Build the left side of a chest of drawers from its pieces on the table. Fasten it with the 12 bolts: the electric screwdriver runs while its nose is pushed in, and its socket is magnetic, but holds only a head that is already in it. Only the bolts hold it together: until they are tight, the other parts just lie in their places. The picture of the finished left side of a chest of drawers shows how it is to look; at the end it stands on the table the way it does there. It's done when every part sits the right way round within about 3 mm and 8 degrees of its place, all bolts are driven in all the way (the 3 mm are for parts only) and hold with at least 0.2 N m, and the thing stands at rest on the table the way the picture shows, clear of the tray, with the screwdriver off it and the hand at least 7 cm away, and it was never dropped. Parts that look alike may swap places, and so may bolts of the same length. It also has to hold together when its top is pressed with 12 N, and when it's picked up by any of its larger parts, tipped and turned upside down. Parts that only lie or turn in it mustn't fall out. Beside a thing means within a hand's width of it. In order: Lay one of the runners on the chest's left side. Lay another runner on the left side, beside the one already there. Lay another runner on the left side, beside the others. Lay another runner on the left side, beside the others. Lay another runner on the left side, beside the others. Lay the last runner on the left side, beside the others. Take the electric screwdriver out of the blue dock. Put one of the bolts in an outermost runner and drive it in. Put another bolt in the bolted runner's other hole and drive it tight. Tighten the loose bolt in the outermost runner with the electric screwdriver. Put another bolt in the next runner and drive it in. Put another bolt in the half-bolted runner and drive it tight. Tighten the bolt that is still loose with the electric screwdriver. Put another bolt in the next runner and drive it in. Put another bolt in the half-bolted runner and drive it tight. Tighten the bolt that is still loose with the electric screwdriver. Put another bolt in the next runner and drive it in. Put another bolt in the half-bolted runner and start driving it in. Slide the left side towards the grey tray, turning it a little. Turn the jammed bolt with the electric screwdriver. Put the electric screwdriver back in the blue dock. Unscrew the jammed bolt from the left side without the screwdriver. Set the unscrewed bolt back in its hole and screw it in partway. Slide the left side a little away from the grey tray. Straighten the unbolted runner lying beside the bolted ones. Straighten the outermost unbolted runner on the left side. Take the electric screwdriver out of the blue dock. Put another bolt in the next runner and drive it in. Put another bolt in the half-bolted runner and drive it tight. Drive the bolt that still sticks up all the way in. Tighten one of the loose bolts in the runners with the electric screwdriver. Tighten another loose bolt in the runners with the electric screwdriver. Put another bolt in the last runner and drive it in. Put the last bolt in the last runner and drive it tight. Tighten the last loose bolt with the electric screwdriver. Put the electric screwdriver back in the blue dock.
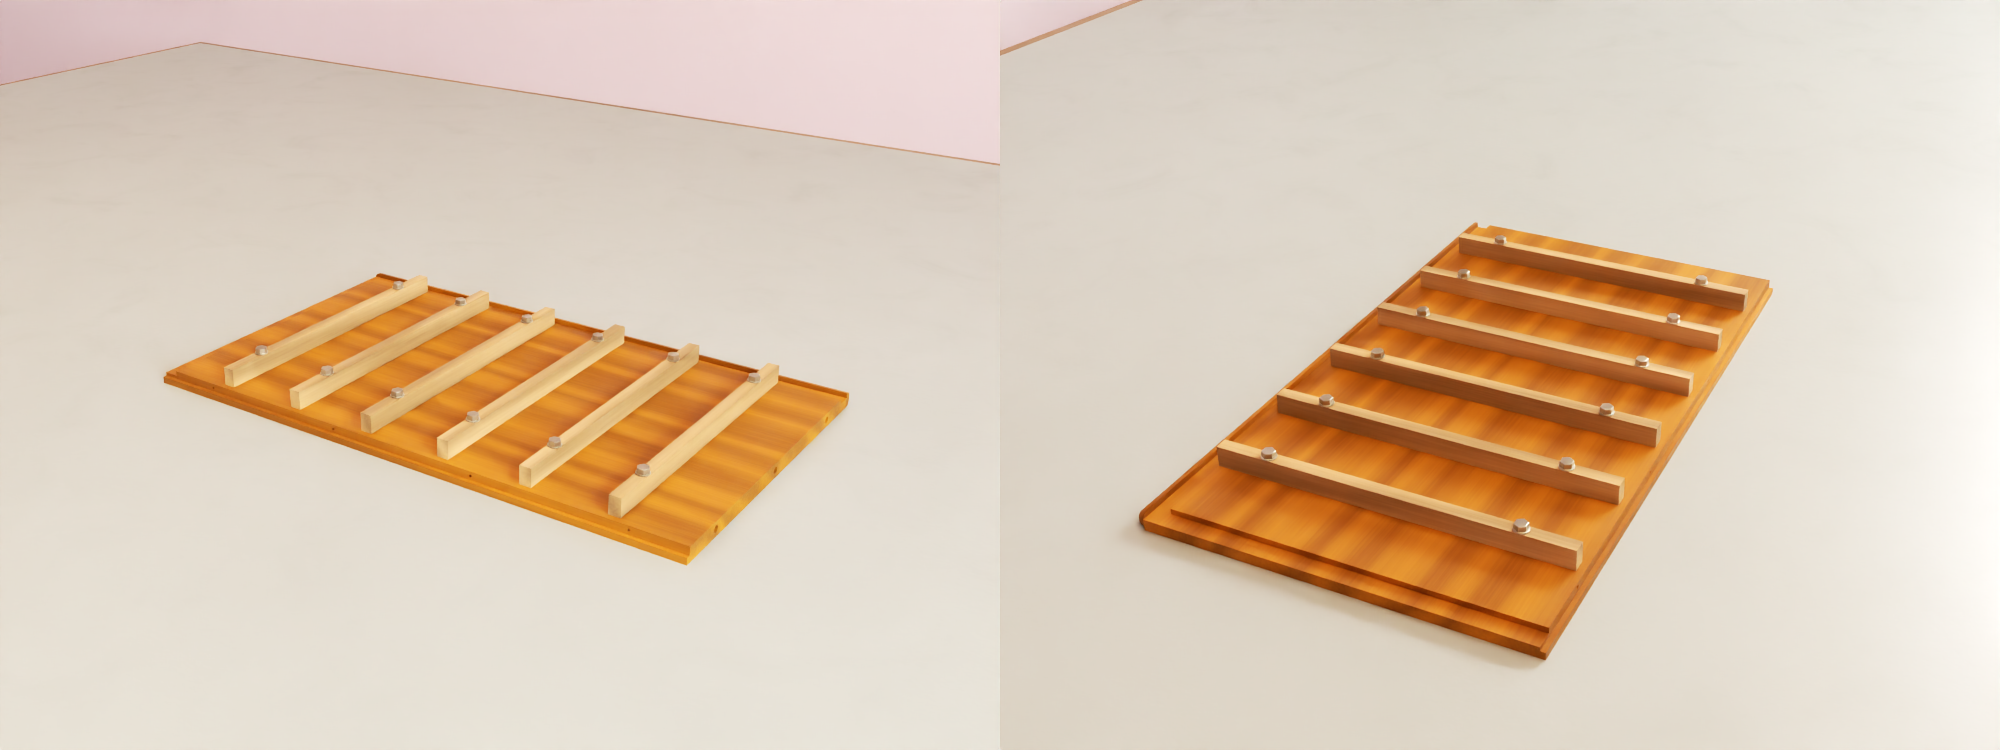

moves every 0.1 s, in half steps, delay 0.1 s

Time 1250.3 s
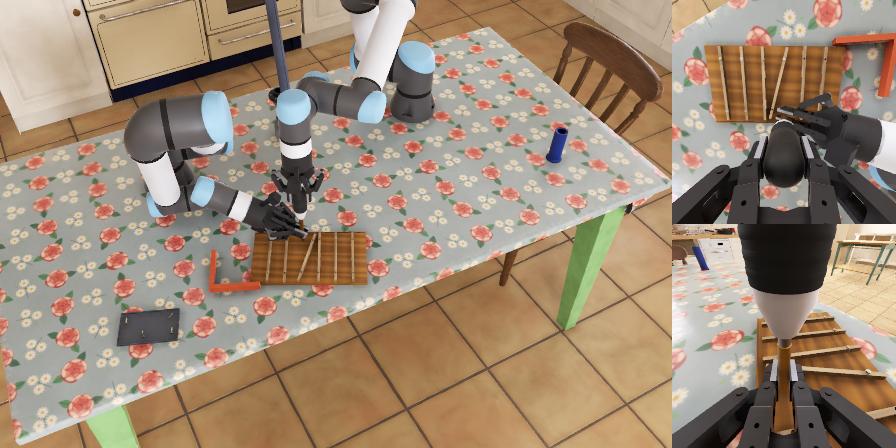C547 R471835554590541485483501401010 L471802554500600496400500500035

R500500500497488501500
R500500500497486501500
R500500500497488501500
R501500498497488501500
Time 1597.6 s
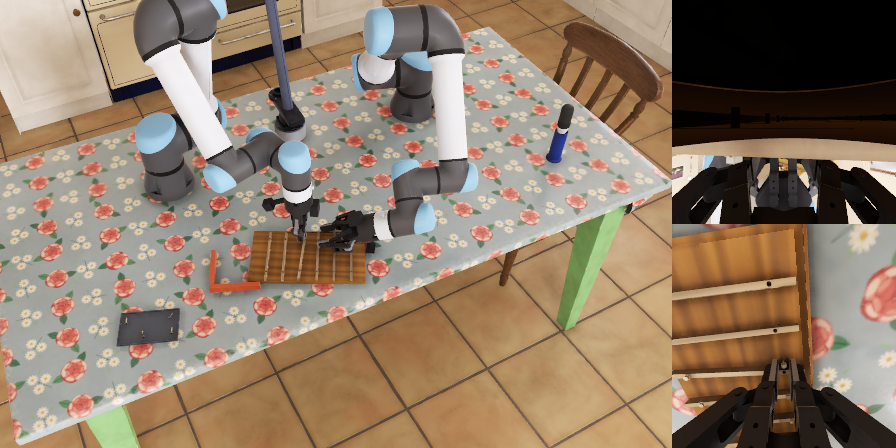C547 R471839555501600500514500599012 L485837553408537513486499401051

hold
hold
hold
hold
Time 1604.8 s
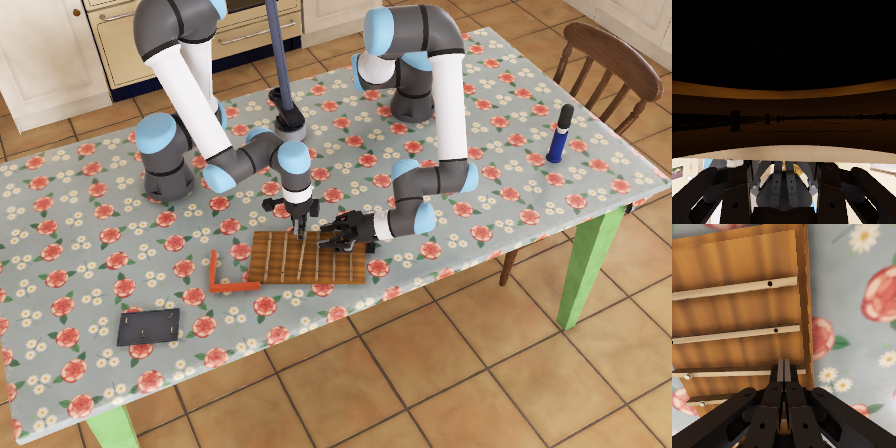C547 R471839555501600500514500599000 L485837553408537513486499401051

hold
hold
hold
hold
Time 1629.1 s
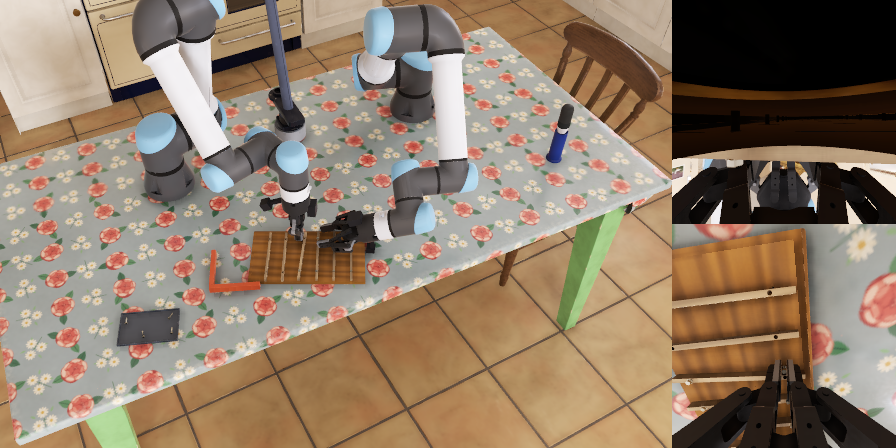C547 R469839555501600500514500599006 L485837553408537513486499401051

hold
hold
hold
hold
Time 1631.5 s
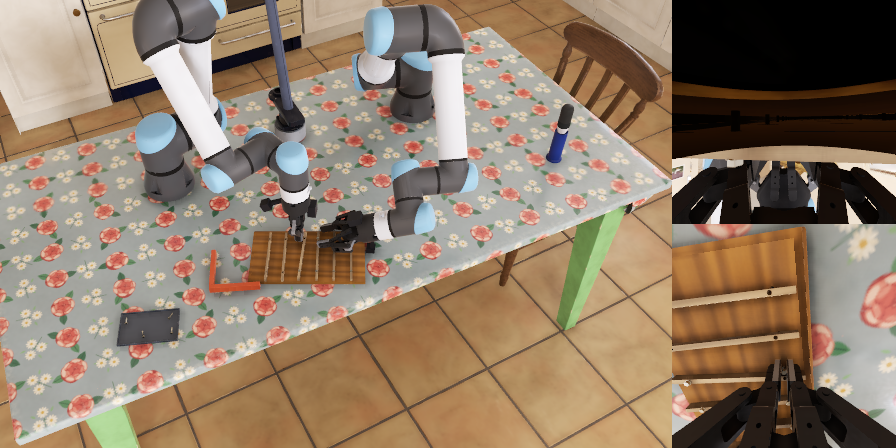C547 R469840555501600500514500599006 L485837553408537513486499401051

hold
hold
hold
hold
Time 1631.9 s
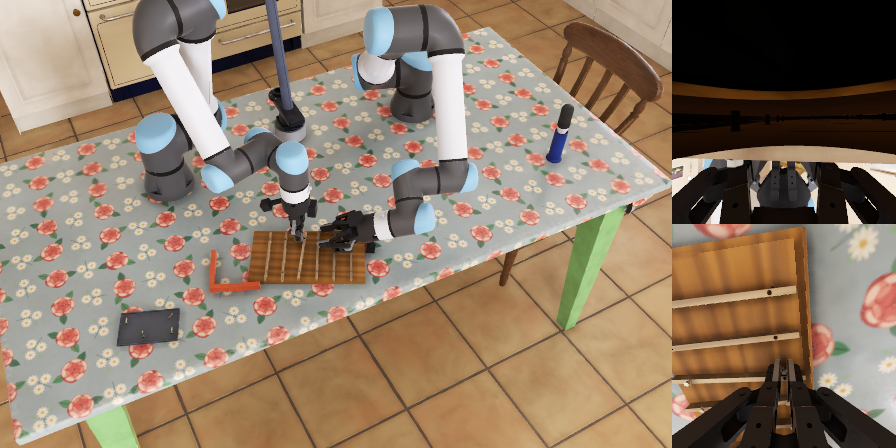C547 R469840555501600500514500599006 L485837553408537513486499401051

hold
hold
hold
hold
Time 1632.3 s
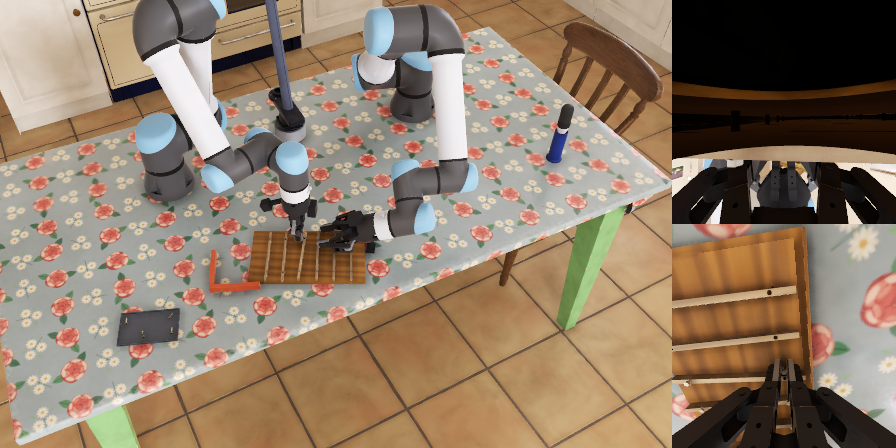C547 R469840555501600500514500599006 L485837553408537513486499401051

hold
hold
hold
hold
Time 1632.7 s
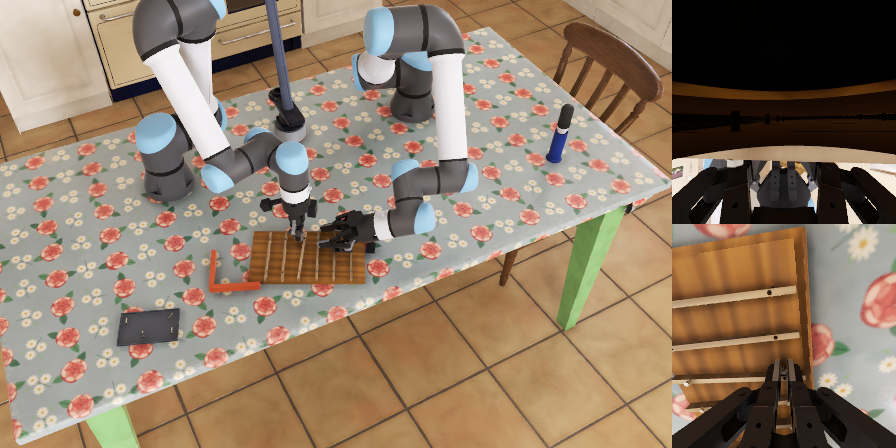C547 R469840555501600500514500599006 L485837553408537513486499401051

hold
hold
hold
hold
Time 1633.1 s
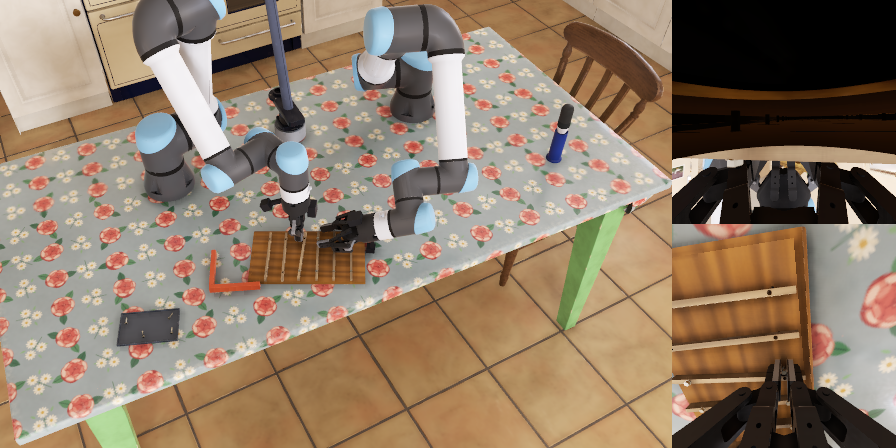C547 R469840555501600500514500599006 L485837553408537513486499401051

hold
hold
hold
hold
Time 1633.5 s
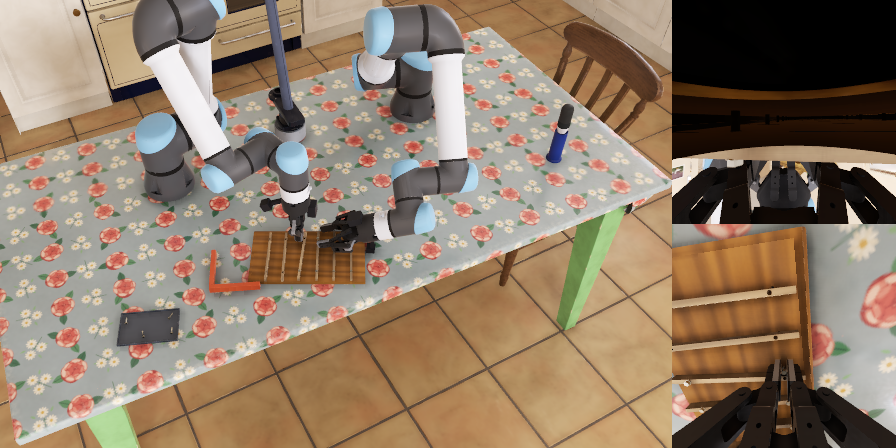C547 R469840555501600500514500599006 L485837553408537513486499401051

hold
hold
hold
hold
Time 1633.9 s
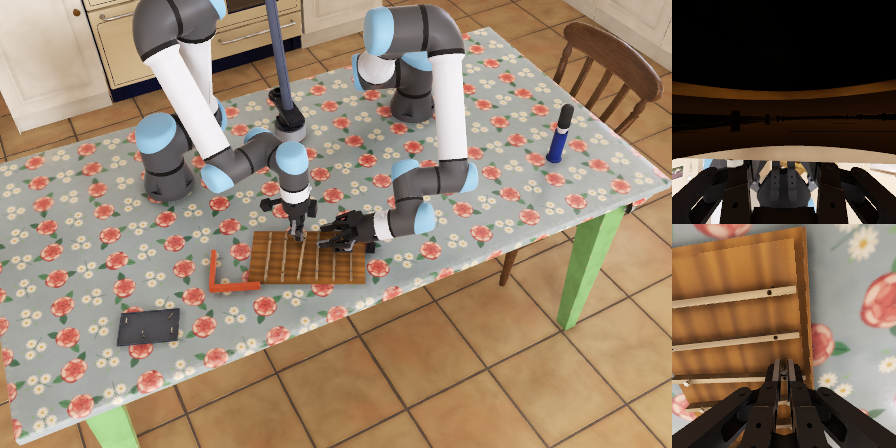C547 R469840555501600500514500599006 L485837553408537513486499401051

hold
hold
hold
hold
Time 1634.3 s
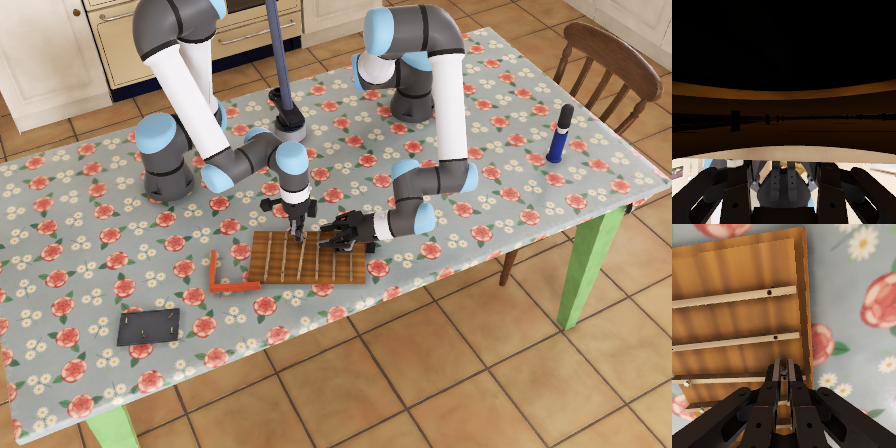C547 R469840555501600500514500599006 L485837553408537513486499401051

hold
hold
hold
hold
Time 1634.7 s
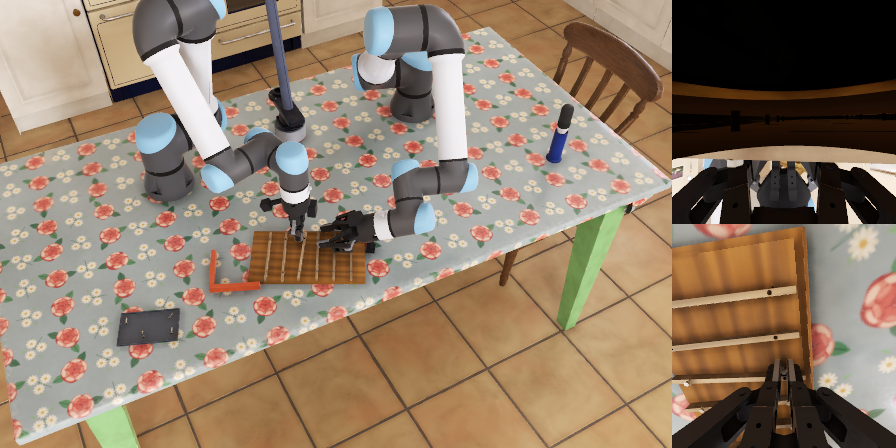C547 R469840555501600500514500599006 L485837553408537513486499401051

hold
hold
hold
hold
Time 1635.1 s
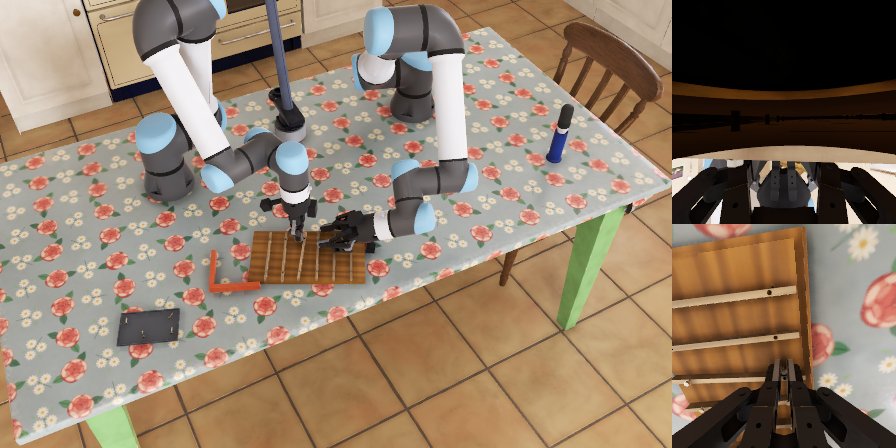C547 R469840555501600500514500599006 L485837553408537513486499401051

hold
hold
hold
hold
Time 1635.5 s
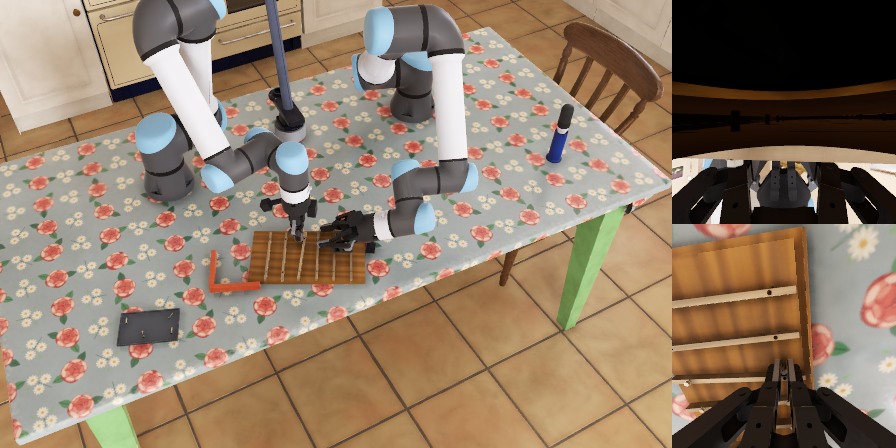C547 R469840555501600500514500599006 L485837553408537513486499401051

hold
hold
hold
hold
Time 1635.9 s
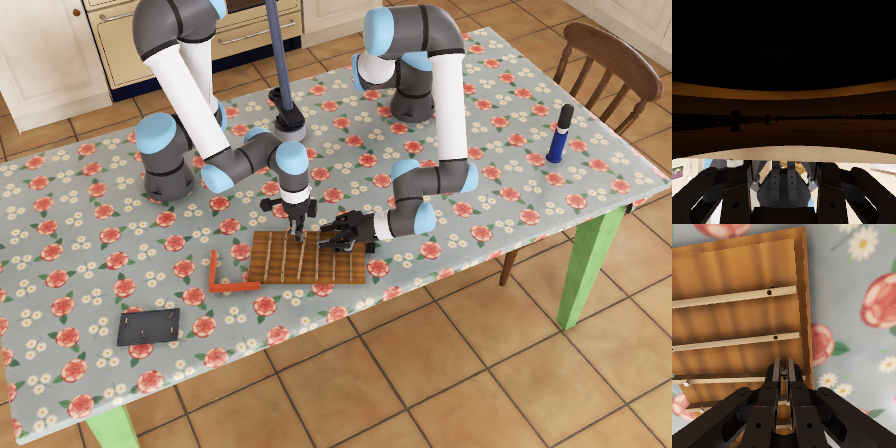C547 R469840555501600500514500599006 L485837553408537513486499401051

hold
hold
hold
hold
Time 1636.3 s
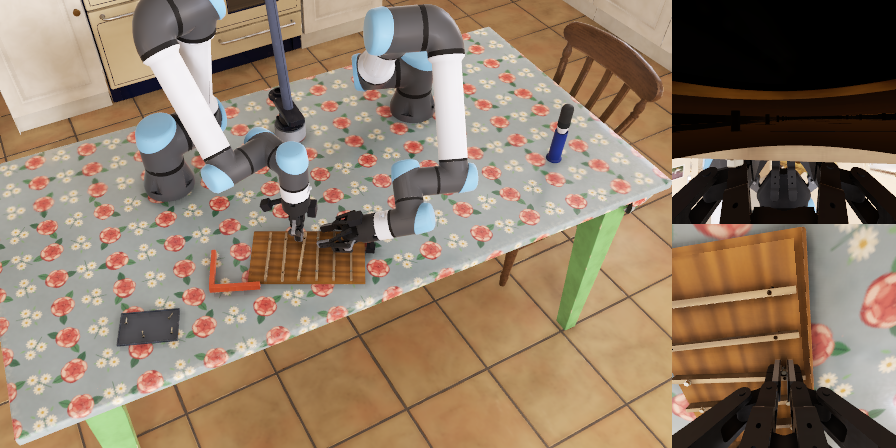C547 R469840555501600500514500599006 L485837553408537513486499401051

hold
hold
R500502500500500500495
hold
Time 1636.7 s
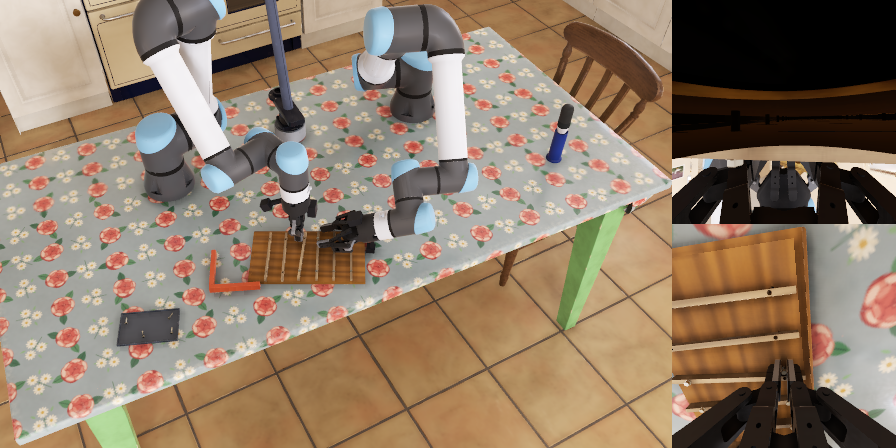C547 R469840555501600500514500599006 L485837553408537513486499401051

hold
hold
hold
hold
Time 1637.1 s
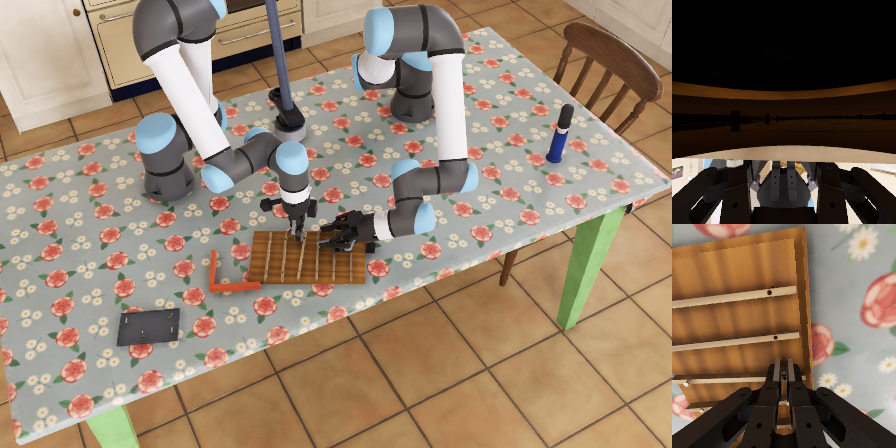C547 R469840555501600500514500599005 L485837553408537513486499401051

hold
hold
hold
hold
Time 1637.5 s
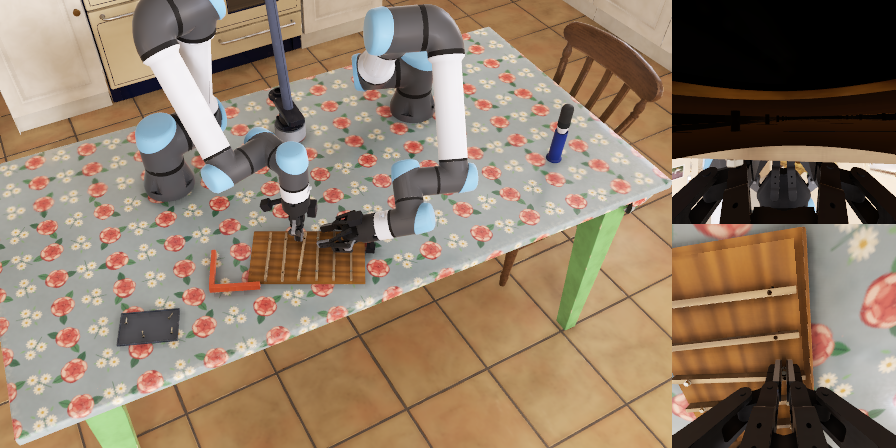C547 R469840555501600500514500599005 L485837553408537513486499401051

hold
hold
hold
hold
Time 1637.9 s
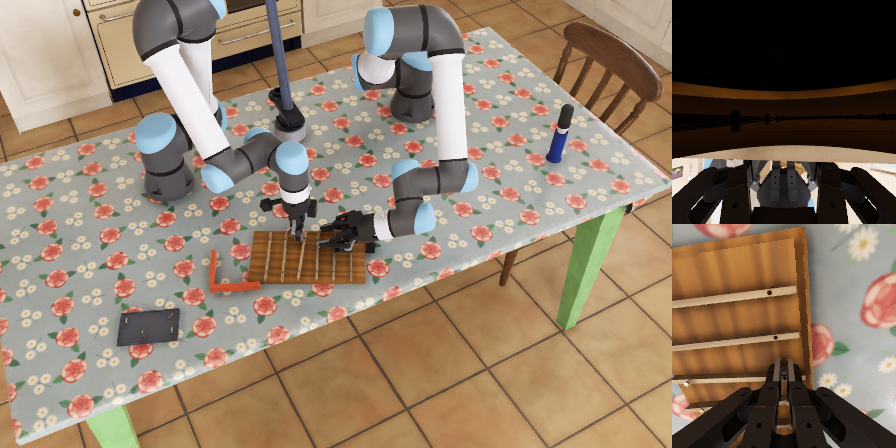C547 R469840555501600500514500599005 L485837553408537513486499401051

hold
hold
hold
hold
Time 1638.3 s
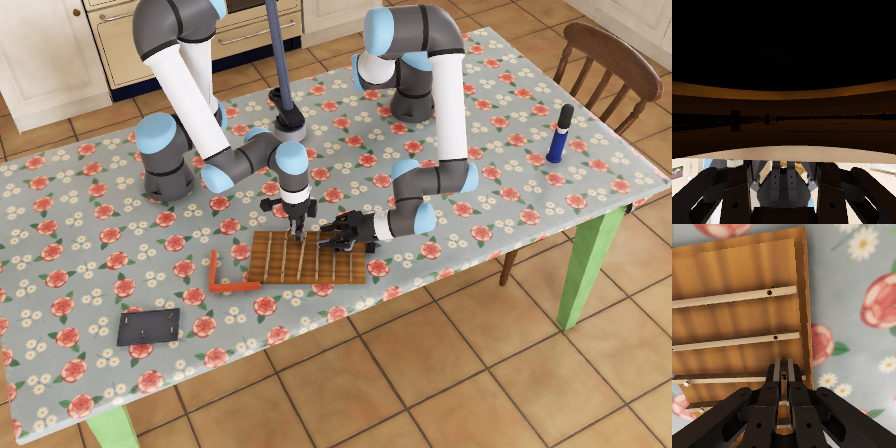C547 R469840555501600500514500599005 L485837553408537513486499401051

hold
hold
hold
hold
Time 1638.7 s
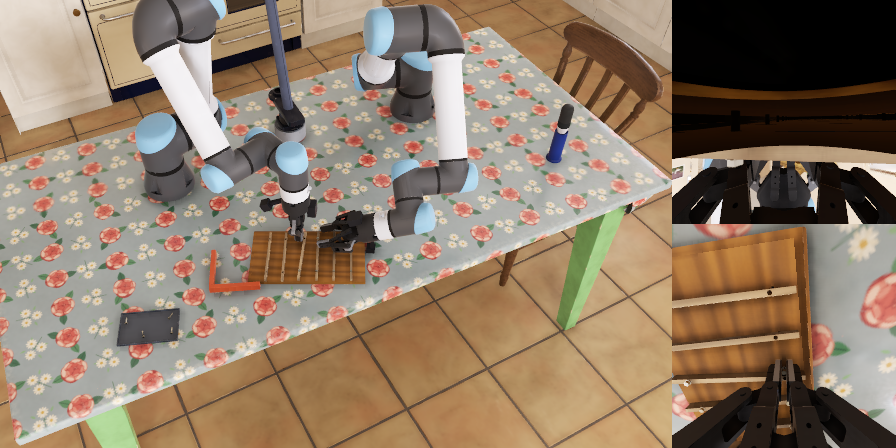C547 R469840555501600500514500599005 L485837553408537513486499401051

hold
hold
hold
hold
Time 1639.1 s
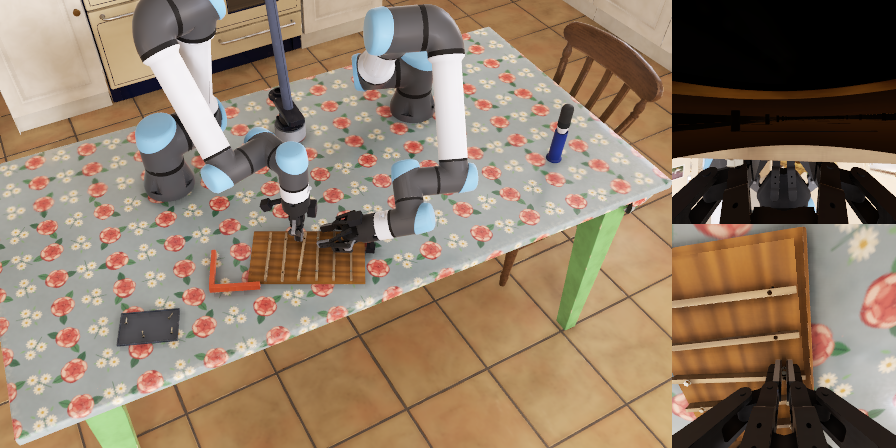C547 R469840555501600500514500599005 L485837553408537513486499401051

hold
hold
R500504500
R500508500
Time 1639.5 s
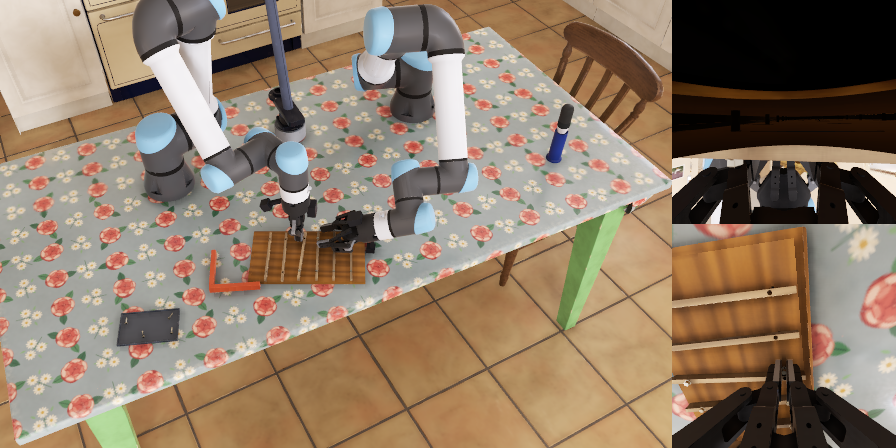C547 R469840555501600500514500599005 L485837553408537513486499401051

hold
R500510500
hold
hold
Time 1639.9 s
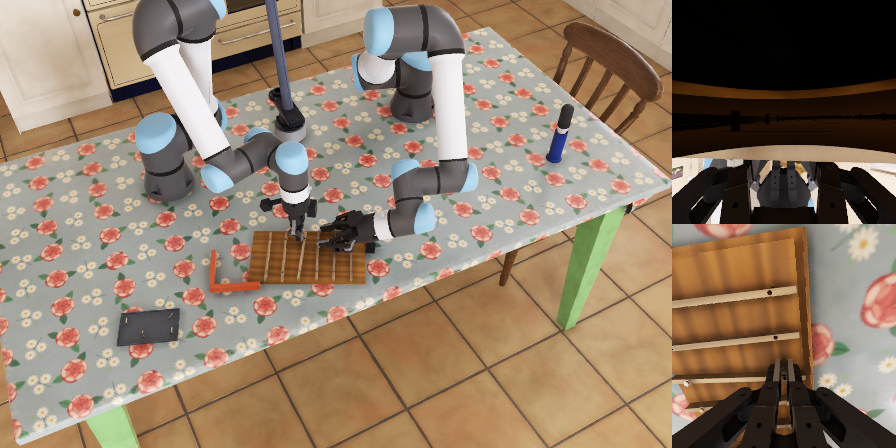C547 R469840555501600500514500599005 L485837553408537513486499401051

hold
hold
hold
hold
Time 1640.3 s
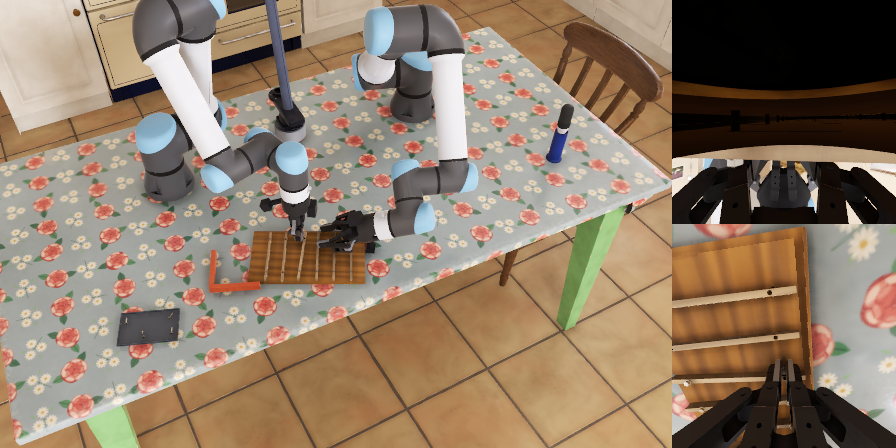C547 R469840555501600500514500599005 L485837553408537513486499401051

hold
hold
hold
hold
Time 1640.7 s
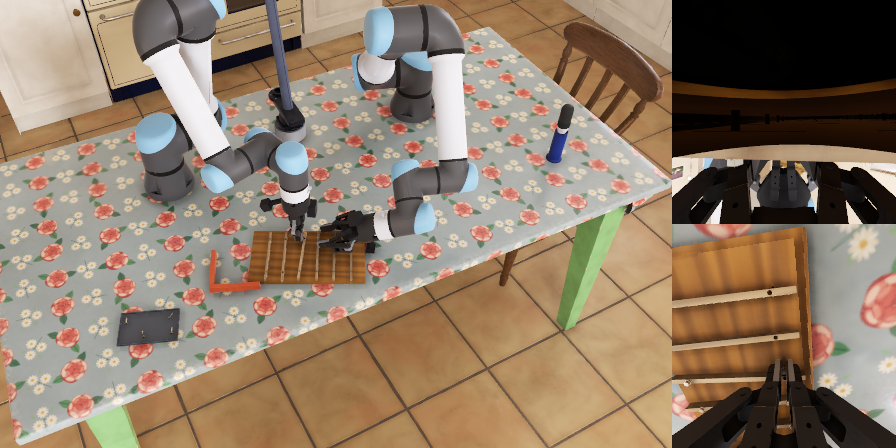C547 R469840555501600500514500599005 L485837553408537513486499401051

hold
hold
hold
hold
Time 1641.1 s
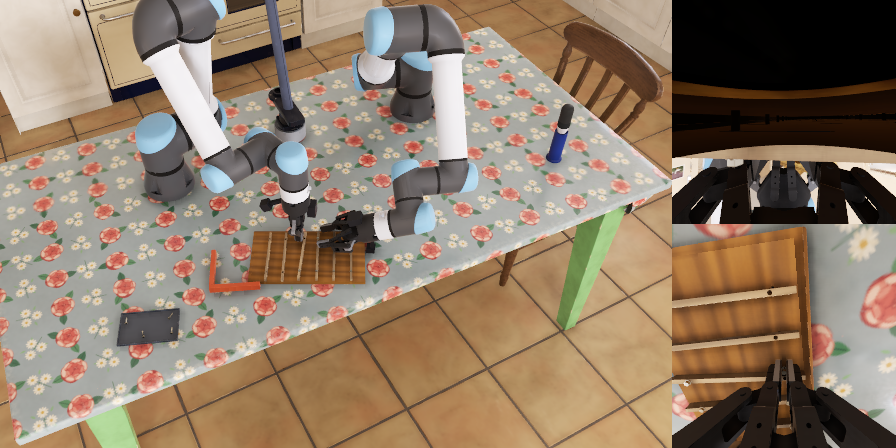C547 R469840555501600500514500599005 L485837553408537513486499401051

hold
hold
hold
hold
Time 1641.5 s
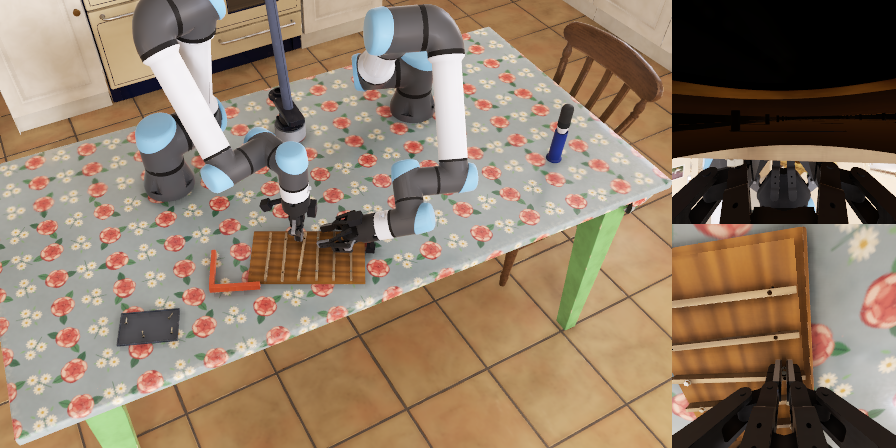C547 R469840555501600500514500599005 L485837553408537513486499401051

hold
hold
hold
hold
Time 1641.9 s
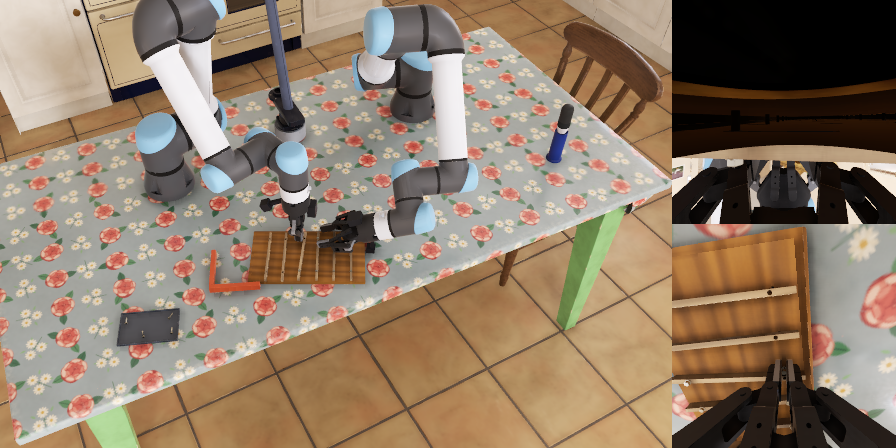C547 R469840555501600500514500599005 L485837553408537513486499401051

hold
L497500501
L490500502
L481500503
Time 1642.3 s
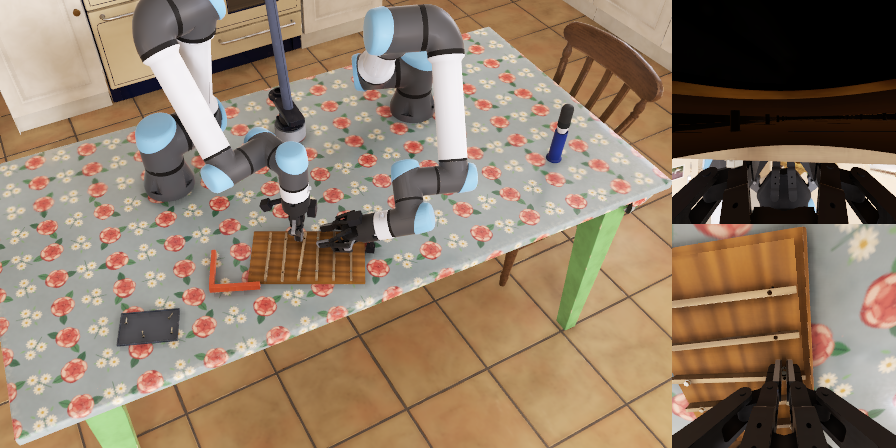C547 R469840555501600500514500599005 L485837553408537513486499401051

L479502504
L481502505
L481500505
L481500505
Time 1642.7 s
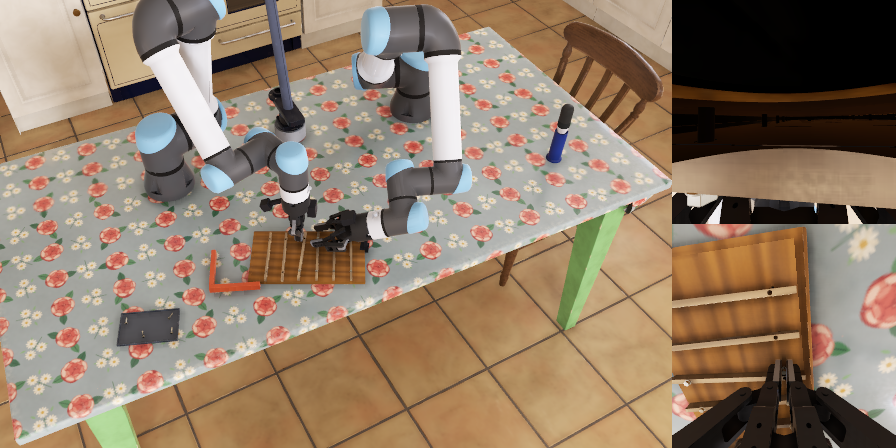C547 R469840555501600500514500599005 L481837554408537513486499401051

L479502504
L479502504
L481500505
L481500503
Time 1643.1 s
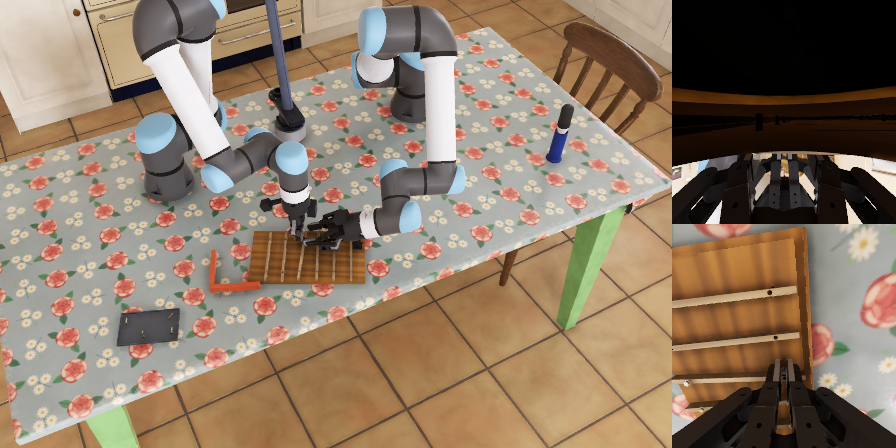C547 R469840555501600500514500599005 L476838555408537513486499401051

L479500502
L479500502
L481500505
L483500504
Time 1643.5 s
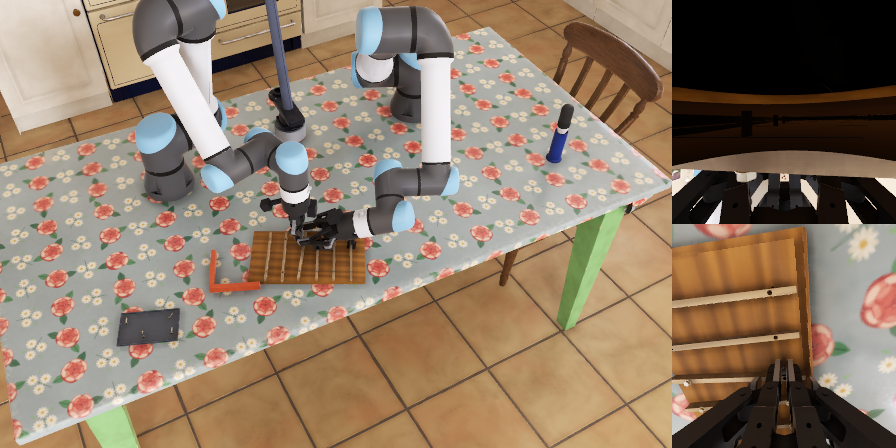C547 R469840555501600500514500599005 L472838555408537513486499401051

L488498501
hold
hold
hold
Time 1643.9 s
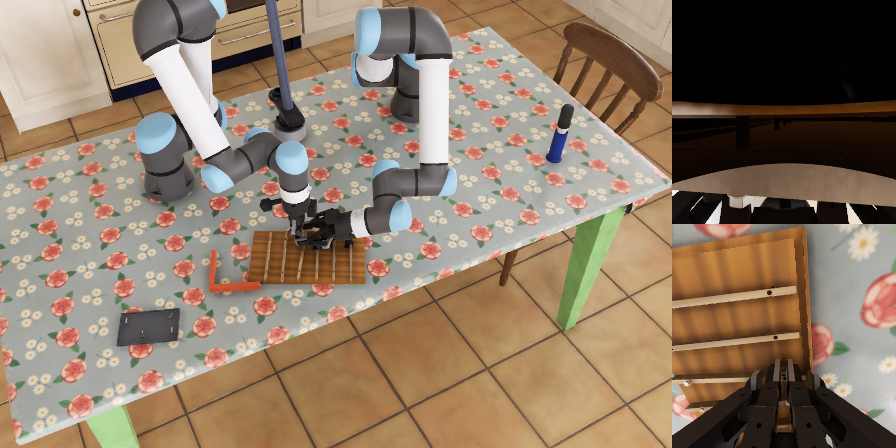C547 R469840555501600500514500599005 L470838555408537513486499401051

hold
hold
L496496500
hold
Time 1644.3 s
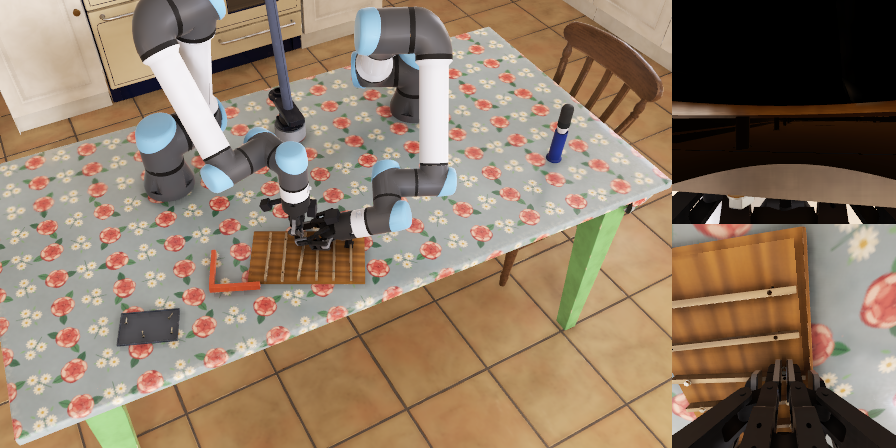C547 R469840555501600500514500599005 L470838555408537513486499401051

hold
hold
hold
hold
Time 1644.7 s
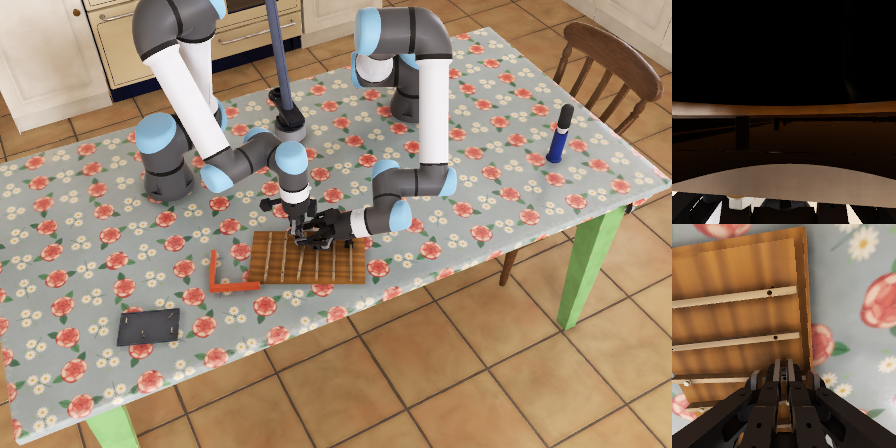C547 R469840555501600500514500599005 L470838555408537513486499401051

hold
hold
hold
hold
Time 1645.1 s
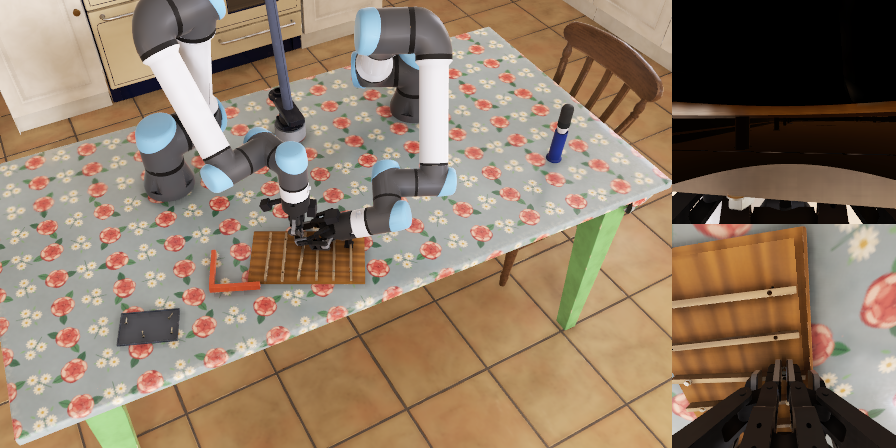C547 R469840555501600500514500599005 L470838555408537513486499401051

hold
hold
hold
hold
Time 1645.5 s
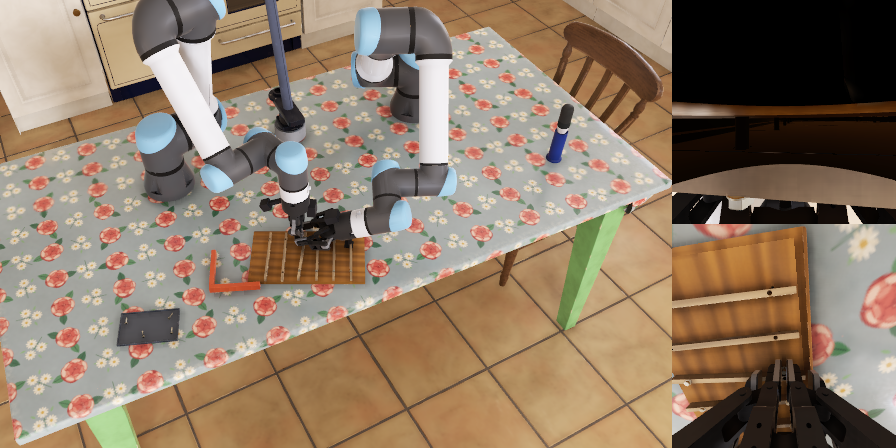C547 R469840555501600500514500599005 L470838555408537513486499401051

hold
hold
hold
hold
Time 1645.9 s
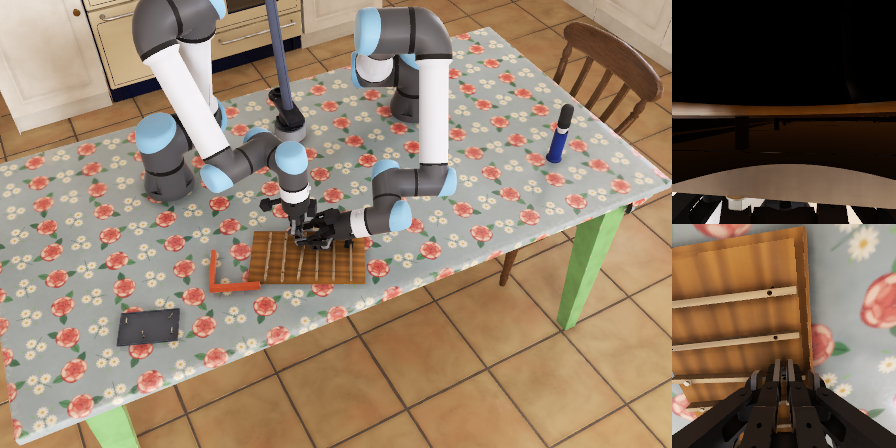C547 R469840555501600500514500599005 L470838555408537513486499401051

hold
hold
hold
hold
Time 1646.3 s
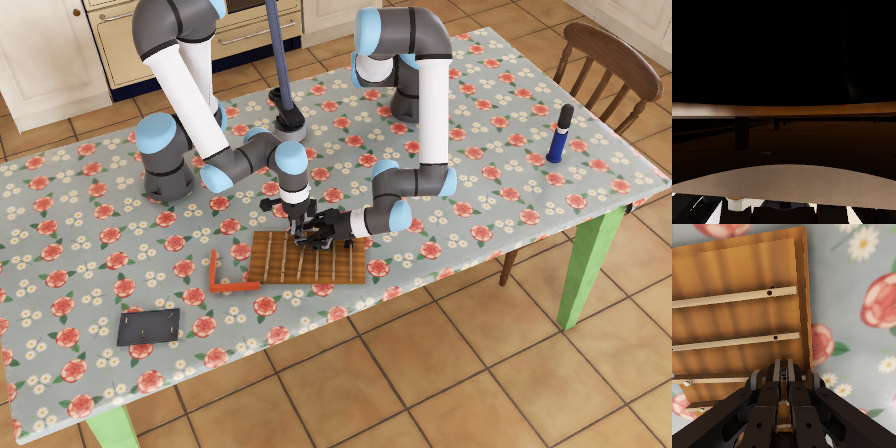C547 R469840555501600500514500599005 L470838555408537513486499401051

hold
hold
hold
hold
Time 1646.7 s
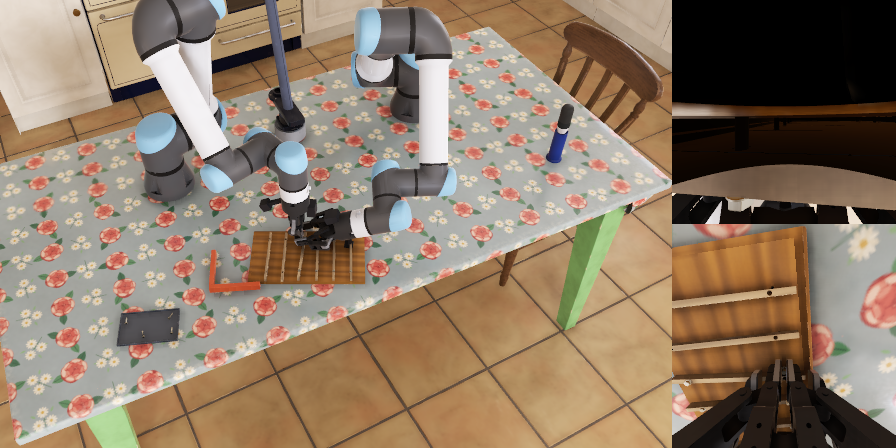C547 R469840555501600500514500599005 L470838555408537513486499401051

hold
hold
hold
hold
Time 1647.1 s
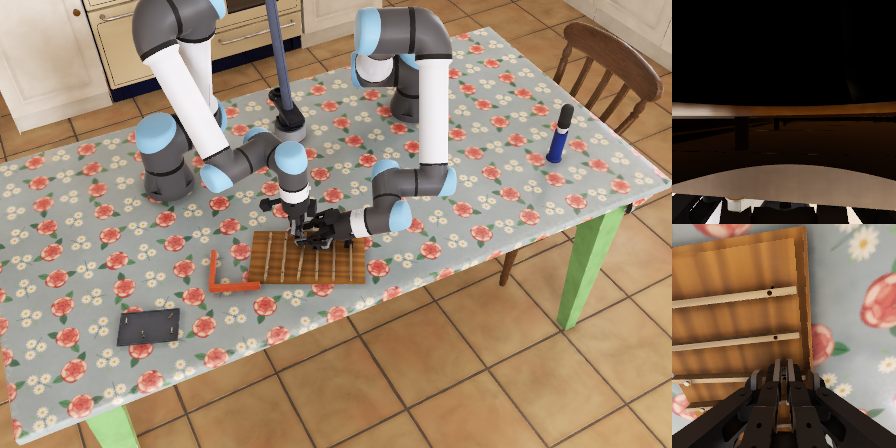C547 R469840555501600500514500599005 L470838555408537513486499401051

hold
hold
hold
hold
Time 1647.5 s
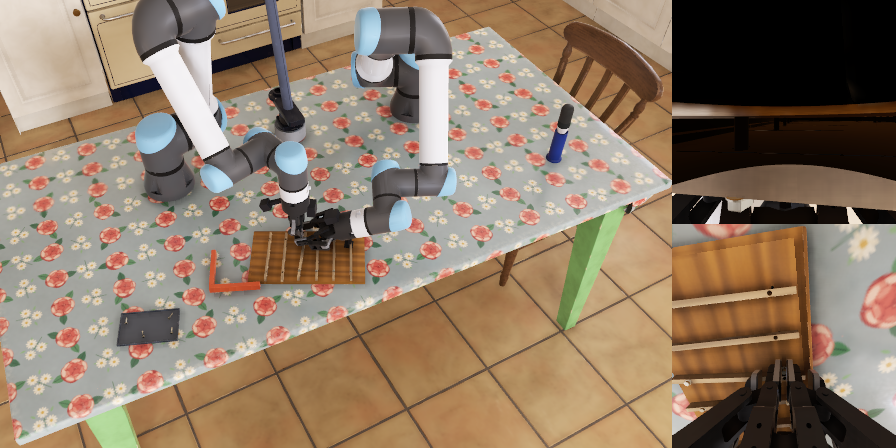C547 R469840555501600500514500599005 L470838555408537513486499401051

hold
hold
hold
hold
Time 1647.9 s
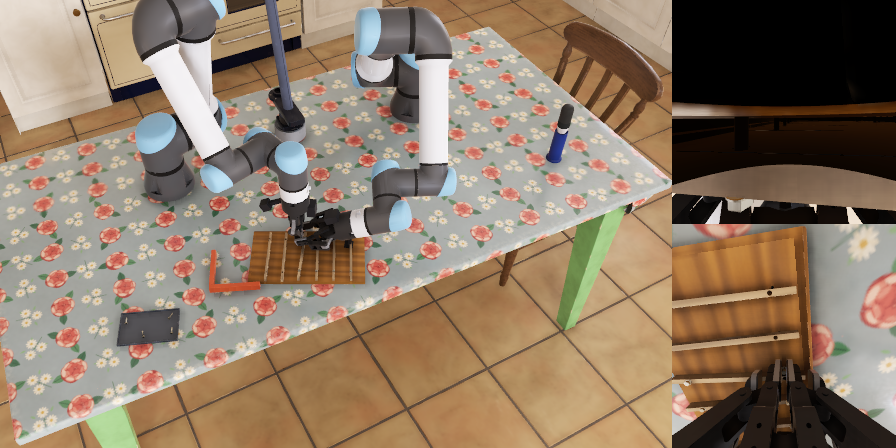C547 R469840555501600500514500599005 L470838555408537513486499401051

hold
hold
hold
L500496500
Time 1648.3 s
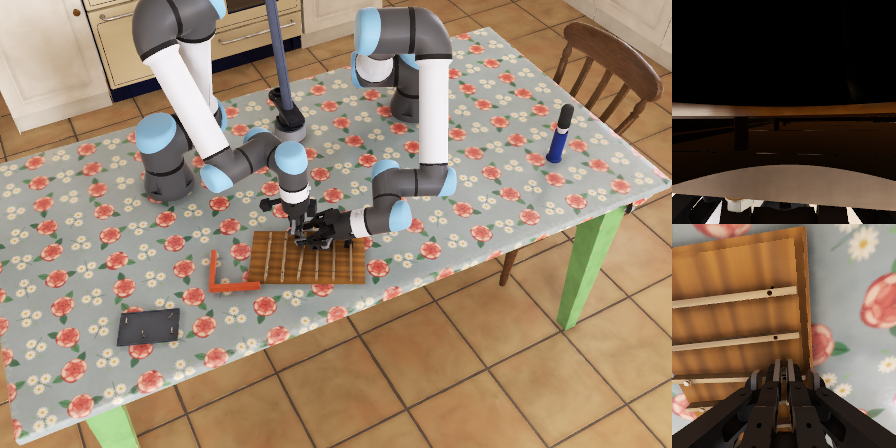C547 R469840555501600500514500599005 L470838555408537513486499401051

L503496499
L505496498
L508496497
hold
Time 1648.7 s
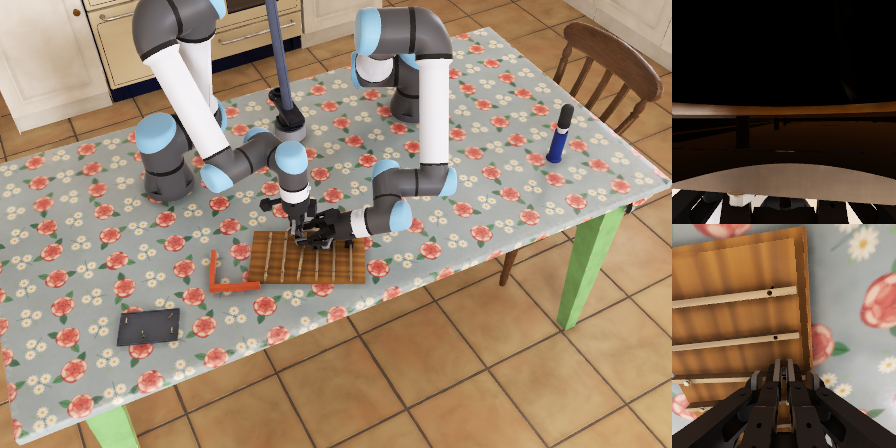C547 R469840555501600499514500599005 L471838555408537513486499401050

L503496499
hold
hold
hold
